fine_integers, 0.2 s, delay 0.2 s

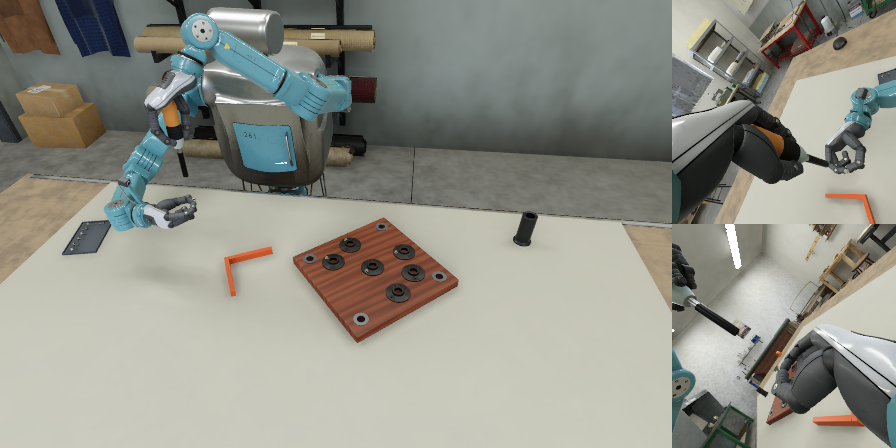R 596 -24 957, -56 81 16, 83 56 0, 0, tips 18 40 106, 19 54 107, 6 45 64. L 615 -22 1143, 9 4 -100, -83 56 -5, 20, tips 16 -22 125, 25 -60 126, 6 -56 125. Base. Camera 1351 481 1550, -76 -16 -63, -18 98 -3
59624,-2425,95685,-6786,-12910,-8014,0,1822,4013,10569,1890,5383,10743,620,4490,6397,61501,-2171,114309,-14269,26914,-100,2046,1556,-2222,12466,2466,-5955,12639,627,-5582,12545,0,0,0

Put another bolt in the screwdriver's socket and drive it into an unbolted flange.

59614,-2425,95689,-6787,-12910,-8013,59,1841,4309,10387,1997,5098,10625,618,4490,6409,61275,-1928,110021,-15659,26026,-467,547,1688,-3724,12166,2228,-4886,12257,668,-5175,12414,1,-1,0
